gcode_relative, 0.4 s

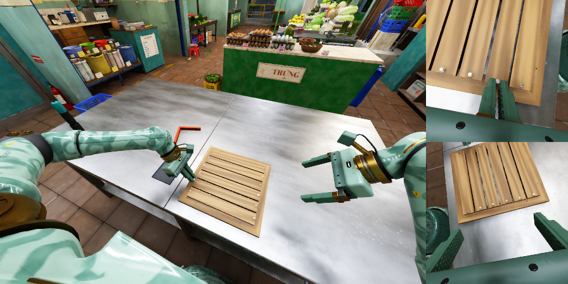R 461 -136 192, 1 59 -81, 100 -3 -1, 110. L 401 227 54, 0 -51 -86, -100 -1 0, 6. Base. Head 23 46. Camera 162 32 561, 64 27 -72, 39 -92 0

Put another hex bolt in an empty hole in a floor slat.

T2 G91 G1 X-0.6 Y-1.6 Z-3.4 A0.0 B0.0 C0.0 S0.2
